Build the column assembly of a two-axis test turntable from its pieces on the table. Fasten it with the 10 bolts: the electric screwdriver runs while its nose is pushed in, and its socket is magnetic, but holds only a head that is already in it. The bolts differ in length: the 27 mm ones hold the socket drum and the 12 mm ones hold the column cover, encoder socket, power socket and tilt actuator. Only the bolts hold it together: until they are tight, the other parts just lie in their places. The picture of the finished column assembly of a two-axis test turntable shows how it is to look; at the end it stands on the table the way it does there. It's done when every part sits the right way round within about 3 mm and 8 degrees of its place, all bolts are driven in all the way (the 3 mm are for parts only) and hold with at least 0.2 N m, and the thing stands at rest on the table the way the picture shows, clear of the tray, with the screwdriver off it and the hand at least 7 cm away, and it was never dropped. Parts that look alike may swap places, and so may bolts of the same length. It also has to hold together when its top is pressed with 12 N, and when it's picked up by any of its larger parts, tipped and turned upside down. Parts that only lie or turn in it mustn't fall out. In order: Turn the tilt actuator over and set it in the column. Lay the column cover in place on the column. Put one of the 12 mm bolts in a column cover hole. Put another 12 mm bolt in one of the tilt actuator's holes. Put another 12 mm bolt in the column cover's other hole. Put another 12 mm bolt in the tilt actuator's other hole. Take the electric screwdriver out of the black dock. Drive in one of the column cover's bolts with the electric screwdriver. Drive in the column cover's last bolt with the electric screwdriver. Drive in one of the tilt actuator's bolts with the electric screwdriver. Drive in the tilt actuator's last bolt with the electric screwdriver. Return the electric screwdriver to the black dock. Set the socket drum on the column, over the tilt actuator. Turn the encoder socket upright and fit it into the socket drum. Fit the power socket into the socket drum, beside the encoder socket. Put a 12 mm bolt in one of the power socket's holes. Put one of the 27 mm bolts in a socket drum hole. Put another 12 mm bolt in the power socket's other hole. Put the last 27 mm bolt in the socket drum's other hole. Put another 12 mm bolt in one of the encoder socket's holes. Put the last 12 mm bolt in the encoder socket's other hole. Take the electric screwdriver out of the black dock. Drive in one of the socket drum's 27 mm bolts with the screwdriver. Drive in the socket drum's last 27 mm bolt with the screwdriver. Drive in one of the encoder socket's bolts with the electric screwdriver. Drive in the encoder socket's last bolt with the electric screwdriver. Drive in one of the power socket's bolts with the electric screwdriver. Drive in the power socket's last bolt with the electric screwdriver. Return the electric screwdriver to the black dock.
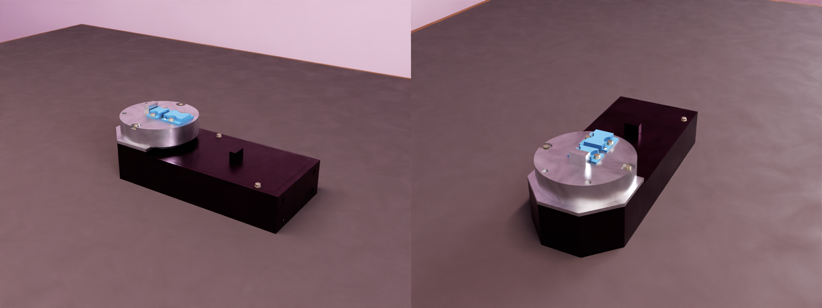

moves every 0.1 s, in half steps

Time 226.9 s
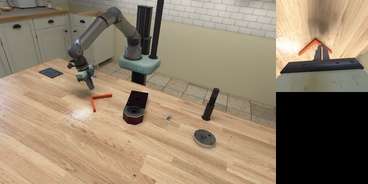C532 R444634473532595499534489593005e464545546

R584490442487534472500
R582490443483522463500
R579488443480514458500
R581486441477510455500
R581480441473506453500
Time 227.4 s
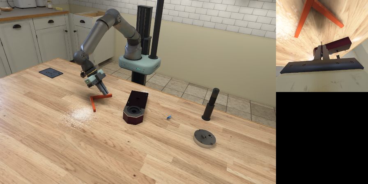C532 R467631457561576477549487586005e461548545

R581484441472506451500
R579486443473506453500
R578488444473506453500
R573490447474506454500
R559494452477504462500
